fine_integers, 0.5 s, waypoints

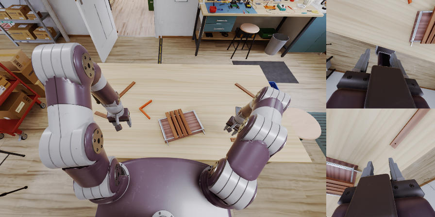R 410 -434 869, 0 1 -100, -64 -77 -1, 46. L 347 222 1055, -1 0 -100, 12 -99 0, 60. Base. Camera 13 0 1722, 55 1 -83, 2 -100 0
40952,-43367,86936,-29453,10712,-23,4605,34680,22231,105458,31355,1887,-196,5971,0,0,0

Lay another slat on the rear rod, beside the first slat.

39670,-54600,87428,-24695,19371,77,4605,34683,22251,105431,31329,1854,-152,5971,-1,0,0
